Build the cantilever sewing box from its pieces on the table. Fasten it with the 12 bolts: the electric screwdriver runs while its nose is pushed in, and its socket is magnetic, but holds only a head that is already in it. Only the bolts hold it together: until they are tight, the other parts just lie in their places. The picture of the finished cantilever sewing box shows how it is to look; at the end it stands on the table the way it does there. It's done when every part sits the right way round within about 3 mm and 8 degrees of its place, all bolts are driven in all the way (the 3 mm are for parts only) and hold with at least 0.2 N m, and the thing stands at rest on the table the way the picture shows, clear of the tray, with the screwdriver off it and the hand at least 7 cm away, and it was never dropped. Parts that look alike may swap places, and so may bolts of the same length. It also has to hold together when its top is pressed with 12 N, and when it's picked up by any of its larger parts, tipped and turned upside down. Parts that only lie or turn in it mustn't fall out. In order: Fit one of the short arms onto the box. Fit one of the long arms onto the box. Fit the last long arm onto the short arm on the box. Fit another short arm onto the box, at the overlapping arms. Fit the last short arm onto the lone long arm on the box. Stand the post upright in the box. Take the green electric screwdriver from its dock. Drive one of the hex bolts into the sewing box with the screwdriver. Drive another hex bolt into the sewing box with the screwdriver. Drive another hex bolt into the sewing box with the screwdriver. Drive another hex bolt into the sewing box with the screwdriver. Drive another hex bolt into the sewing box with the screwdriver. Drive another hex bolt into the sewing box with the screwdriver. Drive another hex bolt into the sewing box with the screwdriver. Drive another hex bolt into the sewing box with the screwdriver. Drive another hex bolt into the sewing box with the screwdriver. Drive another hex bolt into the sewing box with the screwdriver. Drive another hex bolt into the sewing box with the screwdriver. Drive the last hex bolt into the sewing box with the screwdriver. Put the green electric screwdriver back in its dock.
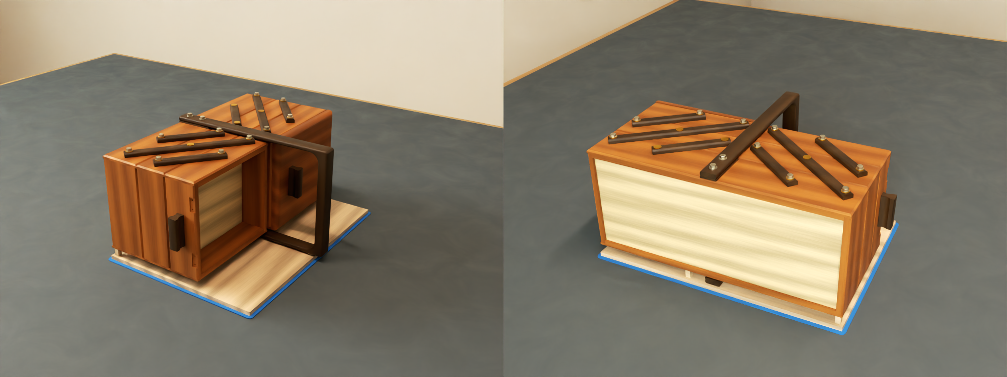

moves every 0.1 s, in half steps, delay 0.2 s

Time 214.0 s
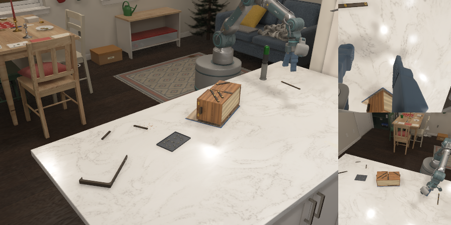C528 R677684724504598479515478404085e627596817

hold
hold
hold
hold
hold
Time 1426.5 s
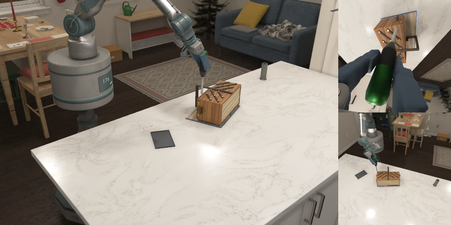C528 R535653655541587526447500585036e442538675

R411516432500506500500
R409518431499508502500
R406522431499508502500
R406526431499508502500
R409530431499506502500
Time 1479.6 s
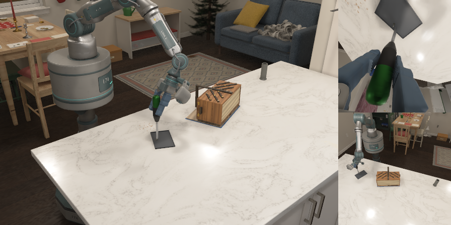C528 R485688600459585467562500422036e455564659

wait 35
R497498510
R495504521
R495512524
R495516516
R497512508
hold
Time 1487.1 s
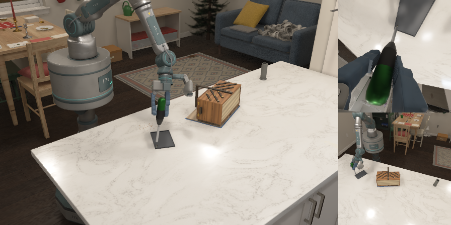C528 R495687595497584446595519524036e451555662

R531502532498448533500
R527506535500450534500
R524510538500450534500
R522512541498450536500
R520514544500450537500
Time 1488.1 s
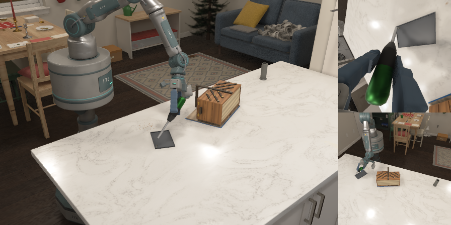C528 R507696614494581442516558580036e462563673

R491528546503454540500
R488528543503454540500
R485526541502454541500
R483524540504454542500
R478522536504456542500
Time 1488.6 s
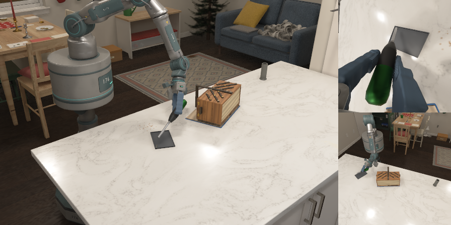C528 R505704625490580441462552577036e467568679

R475520534504458542500
R470518530505458544500
R467516528506458542500
R468512524508458540500
R470508520506462539500
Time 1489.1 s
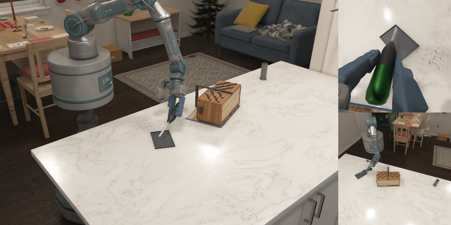C528 R498710633483578439421526555036e471573684

R474508515505468534500
R477510511503474527500
R483516500503484517500
R488520493
R494512491
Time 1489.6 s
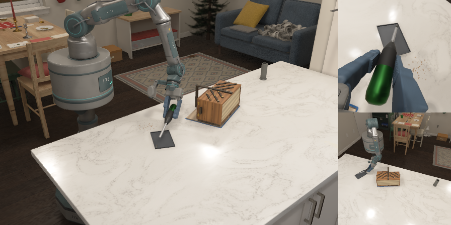C528 R492713636479575438405501532036e472576686

R495502496500498500500
hold
hold
hold
hold
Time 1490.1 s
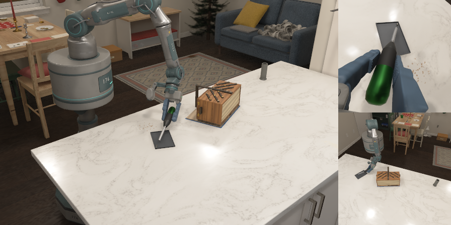C528 R492715635479575438405499531036e473578684

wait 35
R496500492
R491506481
R488510476
R488508476
R491504481
R493500485
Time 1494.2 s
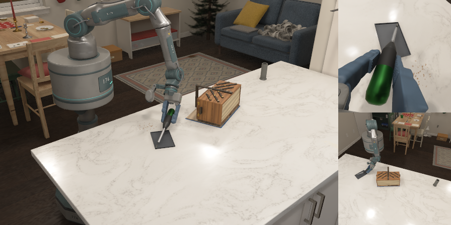C528 R490717631479575438405499531036e472580681

R495498489
R497496488
hold
hold
hold
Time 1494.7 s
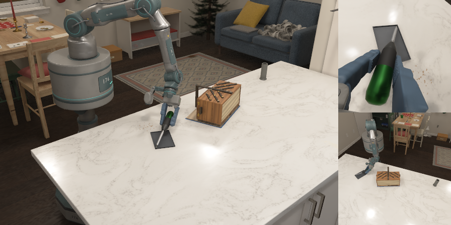C528 R489718627479575437405500531036e472580679

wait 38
R498498499
R497500498
hold
R496502495
hold
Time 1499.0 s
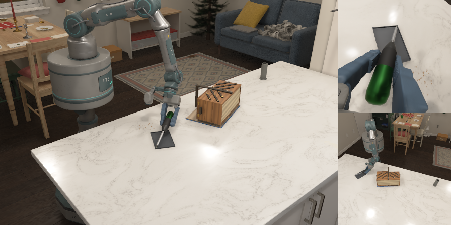C528 R489718627479575437405500531036e472580679

R496502495
hold
R496502495
hold
hold
hold
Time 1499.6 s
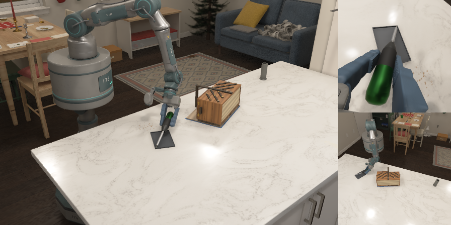C528 R489718627479574436405500531036e472581679

R494500495
hold
R494502495
R494502495
hold
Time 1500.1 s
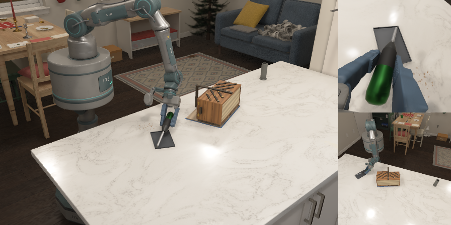C528 R490718627480574436405500530036e472581678

R494502495
hold
R492502494
hold
hold
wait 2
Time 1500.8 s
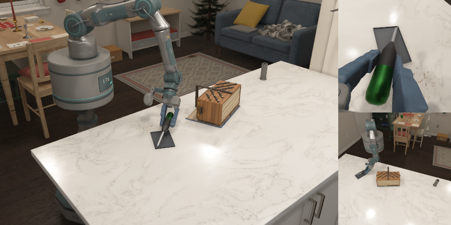C528 R489719626480574436405500530036e472581678

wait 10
R494498498
R498490506
R501482516
R504476528
R510474537
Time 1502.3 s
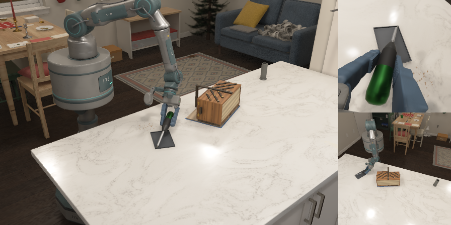C528 R490717628479575438405500531036e471579679

R510480540
R509488532
R504494518
hold
hold
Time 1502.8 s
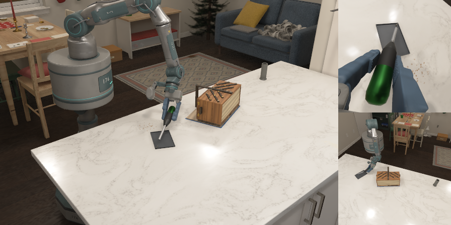C528 R492714635479575438405499531036e472577685

hold
R499496502
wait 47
R497498498
R495502489
R494508481
R493510475
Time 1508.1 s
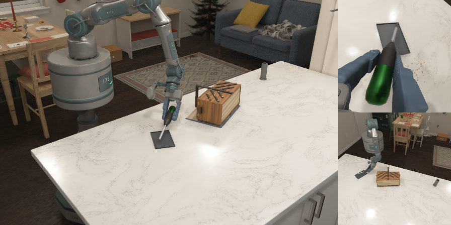C528 R492715635479575438405499531036e472577684

R493510475
R494508478
R493504482
R494500488
R496498492
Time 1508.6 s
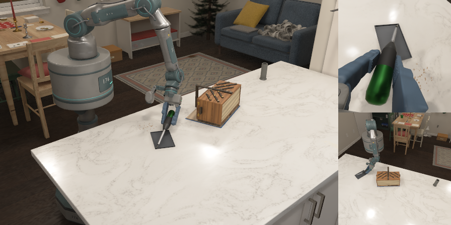C528 R491718629479575437405499531036e472580680

R496498495
R496496495
R496496499
hold
R496496502
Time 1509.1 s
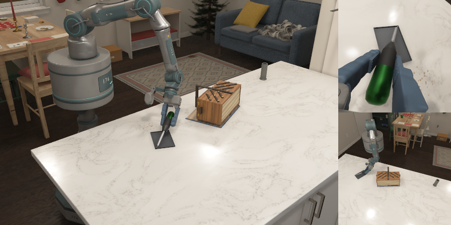C528 R490718627479575437405500531036e472580679

R496496502
R494496501
hold
R494496501
hold
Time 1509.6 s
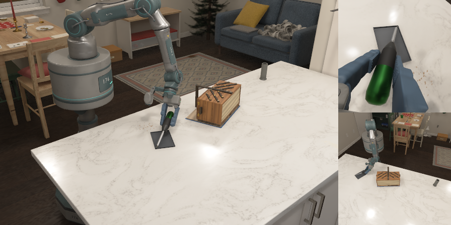C528 R490718627480575437405500531036e472580678

hold
R497498500
hold
hold
hold
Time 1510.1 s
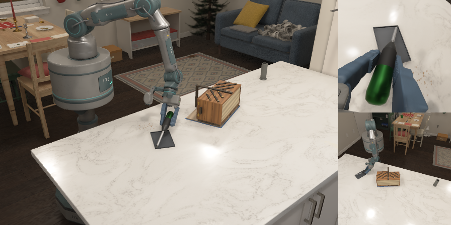C528 R489718627479575437405500531036e472580679

hold
hold
hold
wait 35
R494496501
hold
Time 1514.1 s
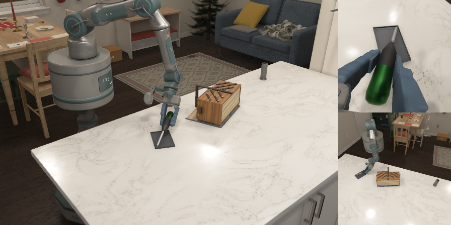C528 R489718627479575437405500531036e472580679

R494496501
hold
hold
R497498500
hold
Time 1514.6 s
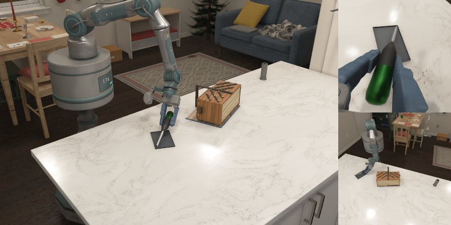C528 R489718627480575437405500531036e472580679

hold
hold
hold
hold
hold
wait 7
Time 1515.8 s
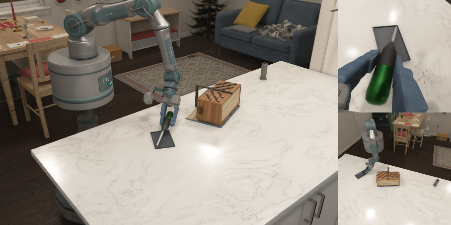C528 R489718627479575437405500531036e472580679

hold
hold
hold
hold
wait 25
R499496502
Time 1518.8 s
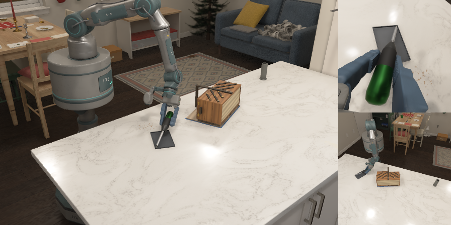C528 R489718627479575437405500531036e472580679

R498494503
R499494504
R505494504500504500500
R512494501498508499500
R514494498498510499500
R514496498500510500500
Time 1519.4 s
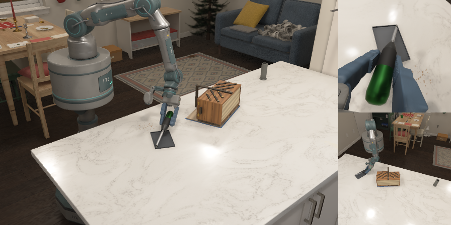C528 R490718628478575438406499533036e472580679

R510496497500508500500
R503498500
hold
R497498500
R498498499
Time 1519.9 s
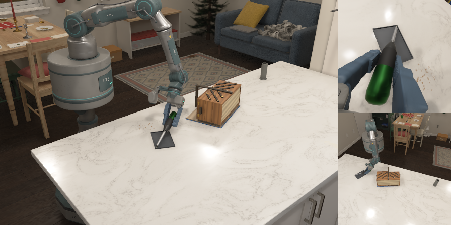C528 R492718627474575439408499539036e472582679

R497498498
R497498498
R497496498
R497496498501500498500
hold
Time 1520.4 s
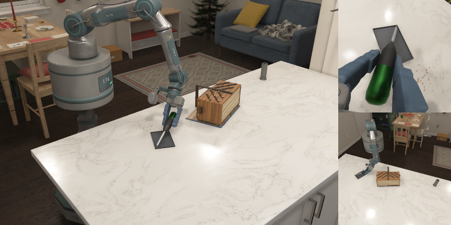C528 R492718627474575439408500539036e472583679

hold
hold
hold
hold
hold
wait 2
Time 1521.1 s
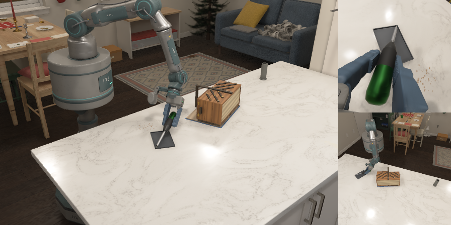C528 R492718627474575439408500539036e472582679

hold
hold
hold
hold
hold
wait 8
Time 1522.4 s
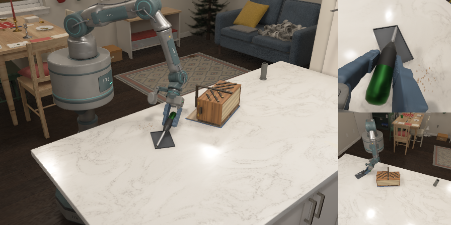C528 R492718627474575439408500539036e472582678

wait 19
R498498499
R498500499
R497502498
hold
R495502496
R495502496
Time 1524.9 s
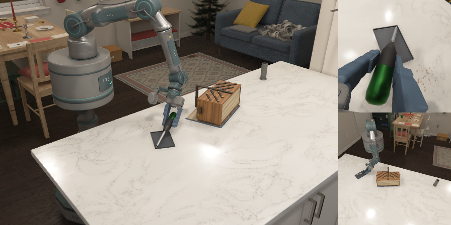C528 R492718627474574439408500539036e473583679

hold
R495502496
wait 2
R496502495
hold
R495502494
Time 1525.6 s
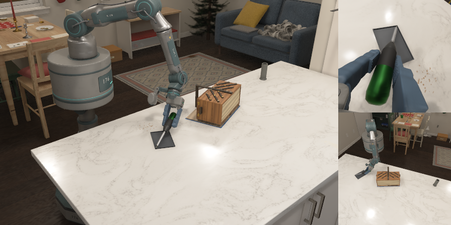C528 R492719626474574438408500539036e473583679

hold
hold
hold
R495502496
hold
